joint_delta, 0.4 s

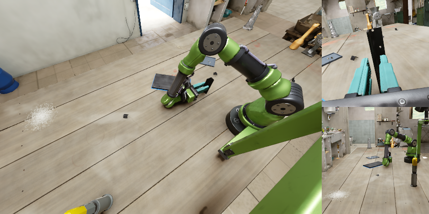R joints -29 61 14 106 -102 141 -56, 259 38 58, -15 -99 1, -99 15 0, 19. Camera 37 463 531, 43 -28 -85, -55 -84 0

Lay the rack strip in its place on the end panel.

R500500500500500500500494
